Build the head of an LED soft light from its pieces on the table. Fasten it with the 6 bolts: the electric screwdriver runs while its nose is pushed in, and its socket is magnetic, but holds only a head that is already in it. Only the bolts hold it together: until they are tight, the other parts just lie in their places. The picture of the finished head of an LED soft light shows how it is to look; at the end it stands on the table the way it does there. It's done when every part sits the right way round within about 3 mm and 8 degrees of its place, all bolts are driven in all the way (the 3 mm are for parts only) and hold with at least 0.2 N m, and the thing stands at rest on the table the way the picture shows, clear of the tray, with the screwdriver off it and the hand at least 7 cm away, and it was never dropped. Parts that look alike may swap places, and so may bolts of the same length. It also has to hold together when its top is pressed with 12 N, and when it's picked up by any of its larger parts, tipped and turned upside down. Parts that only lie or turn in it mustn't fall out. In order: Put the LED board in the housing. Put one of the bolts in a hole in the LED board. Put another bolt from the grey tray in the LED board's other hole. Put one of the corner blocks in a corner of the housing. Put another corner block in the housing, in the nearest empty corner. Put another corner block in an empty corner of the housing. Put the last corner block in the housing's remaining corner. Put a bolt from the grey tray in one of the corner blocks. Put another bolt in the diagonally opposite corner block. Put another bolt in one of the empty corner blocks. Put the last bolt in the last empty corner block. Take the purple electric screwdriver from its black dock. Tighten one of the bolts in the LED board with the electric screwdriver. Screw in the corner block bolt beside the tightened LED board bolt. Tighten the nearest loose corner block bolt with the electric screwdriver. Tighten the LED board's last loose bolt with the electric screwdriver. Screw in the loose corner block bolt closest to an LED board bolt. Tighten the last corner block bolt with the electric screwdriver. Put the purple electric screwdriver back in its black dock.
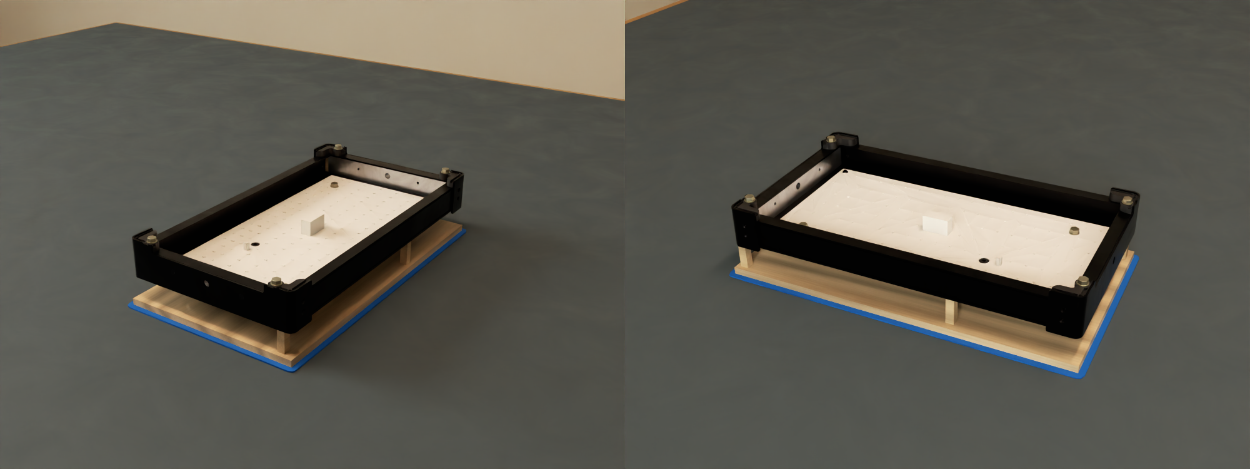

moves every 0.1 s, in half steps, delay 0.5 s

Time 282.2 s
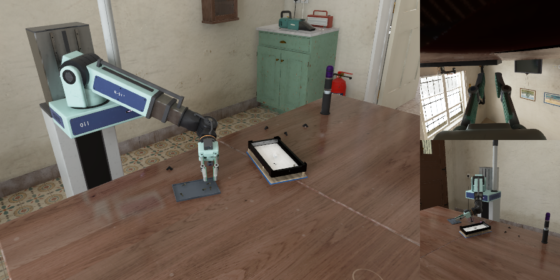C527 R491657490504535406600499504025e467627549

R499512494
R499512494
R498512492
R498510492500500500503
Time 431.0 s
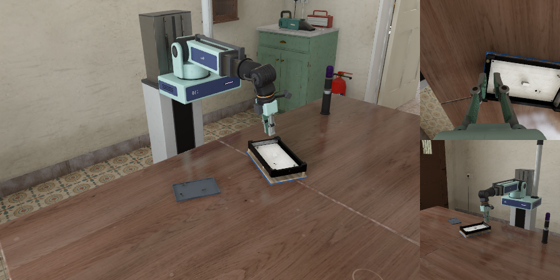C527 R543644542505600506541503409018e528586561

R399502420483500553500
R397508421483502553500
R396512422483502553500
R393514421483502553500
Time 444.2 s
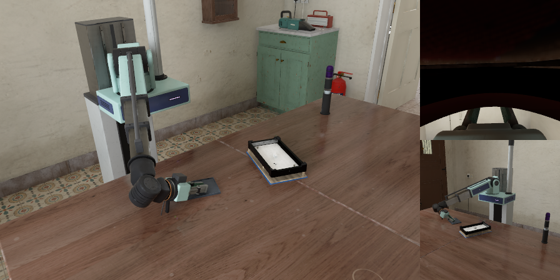C527 R483662481566540563431500572011e441631468

hold
hold
R500500500500500500489
hold
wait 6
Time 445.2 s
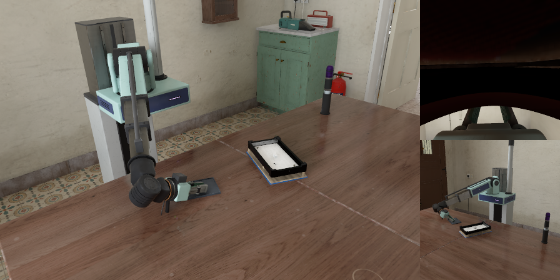C527 R483662481566541563431500572006e441630468

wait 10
R500488500
R500470500
R513450505493500508500
R537438511484498517500
R566436517472494529500
R589440519461494539500
R603446519453492545500
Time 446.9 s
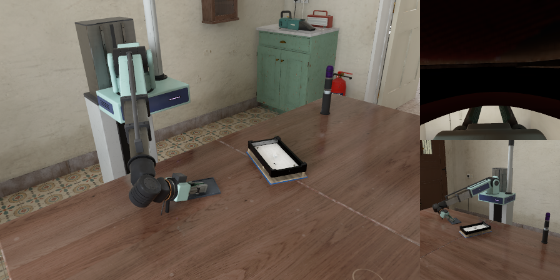C527 R483661481566541563431500572006e441629468

R606450522449492547500
R610454520447492546500
R614460520447492546500
R620470522443490547500
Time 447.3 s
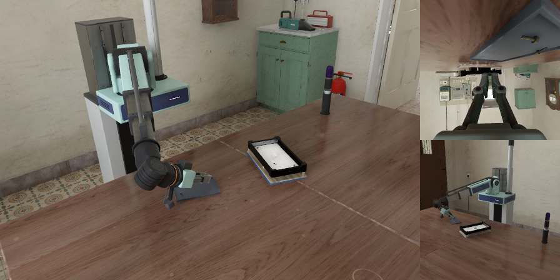C527 R490651483559555559429500571006e453611473

R622482523441490548500
R621490526440490547500
R619494527443492543500
R608496526448492539500
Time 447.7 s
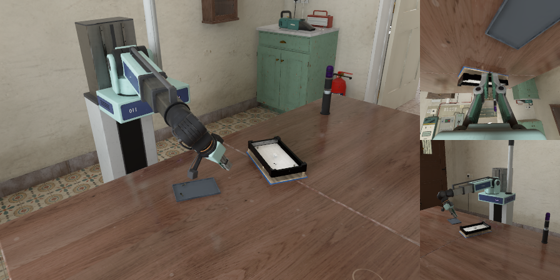C527 R509642486536584540426500567006e480590487

R593498522454492533500
R565506515466494525500
R538518510478496515500
R516520506
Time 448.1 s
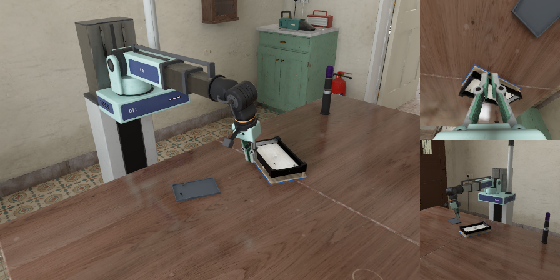C527 R530639490507599509422500562006e513582505

R505514502
hold
R500502500
hold
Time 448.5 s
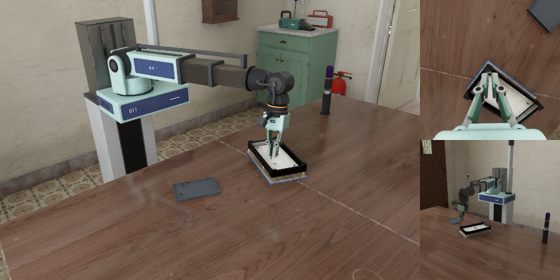C527 R545639494488598483419500559006e533584518

hold
hold
hold
hold
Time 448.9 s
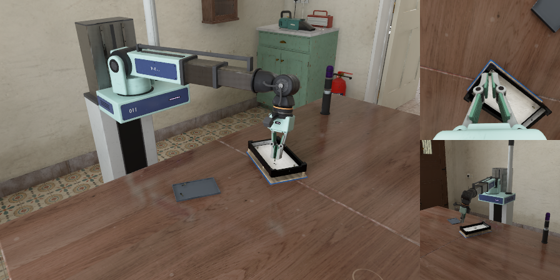C527 R547641494487597481419501558006e534585519

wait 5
R500502500
R502514499
R502528499
R502534499
R499528498
R499518498
R499510498
R502506499
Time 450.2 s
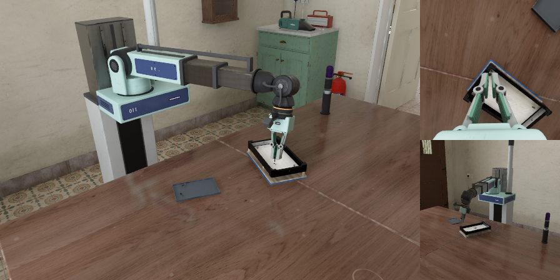C527 R547643494487597481419501558006e534587519

hold
hold
hold
hold
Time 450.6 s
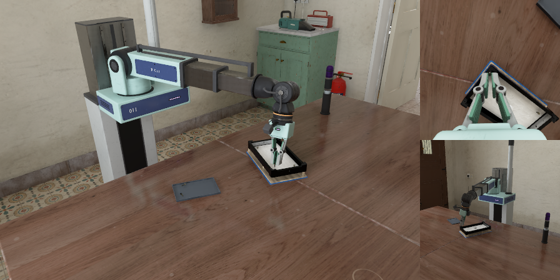C527 R547647494487597481419501558006e534591519

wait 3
R500502500498500501500
R500504500
R500506500
R500506500
R500506500
R500506500
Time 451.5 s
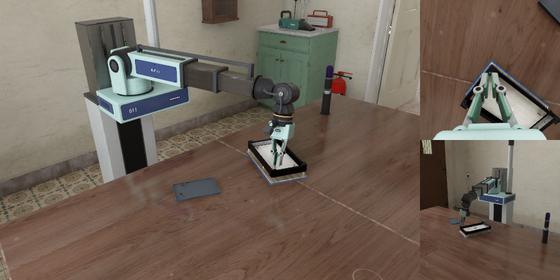C527 R547648494487597481419501558006e534591519

R500506500
R500506500
R500506500
R500506500504500498500
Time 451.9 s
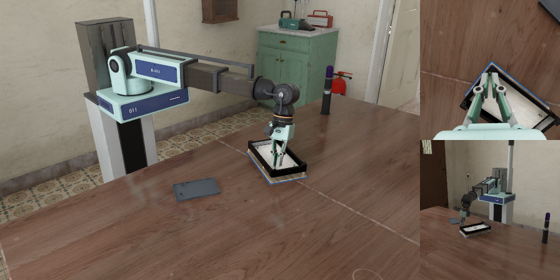C527 R547649494486597480419501558006e534592519

R499506498513500498500
R498506496517500498500
R498506496
R499508498
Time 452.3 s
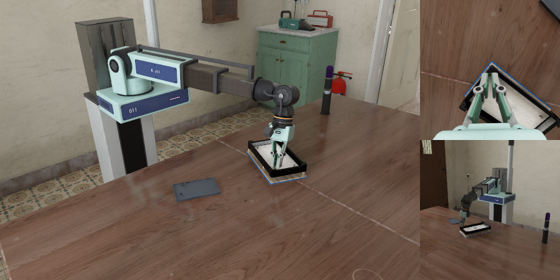C527 R547650494487597480419501558006e534593519

hold
R497506499
R497504499
hold
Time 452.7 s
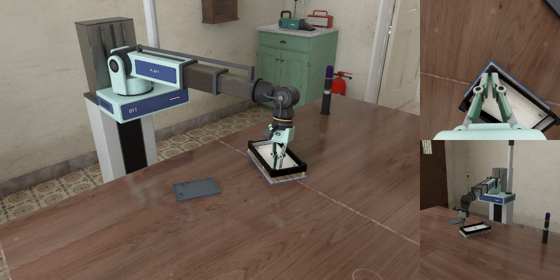C527 R547651493488598486419498558006e534593515

hold
hold
hold
hold
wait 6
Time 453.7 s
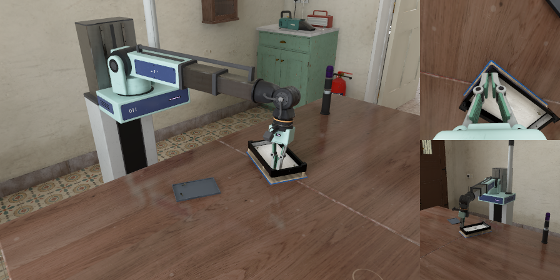C527 R547650493488598488419497558006e534593515

R497504499501500502515
R497504499501500502507
hold
R500502500
R502500499
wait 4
